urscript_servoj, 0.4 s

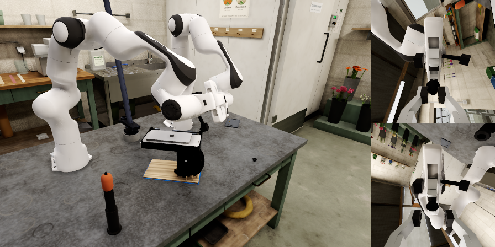R joints 47 18 -19 112 90 79 -151, 513 103 345, -34 92 -21, -82 -40 -40, 37. L joints -20 -6 25 155 121 90 -86, 499 143 338, 36 -91 22, 45 -3 -89, 15. Camera 1133 -550 649, -69 60 -41, 65 76 2
servoj([0.8170, 0.3059, -0.3331, 1.9479, 1.5651, 1.3850, -2.6367]) # right
rq_move(137) # right
servoj([-0.3518, -0.1019, 0.4388, 2.6980, 2.1066, 1.5661, -1.4996]) # left
rq_move(206) # left

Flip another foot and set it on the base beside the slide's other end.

servoj([0.8307, 0.3175, -0.3152, 1.9401, 1.5854, 1.3557, -2.6391]) # right
rq_move(227) # left
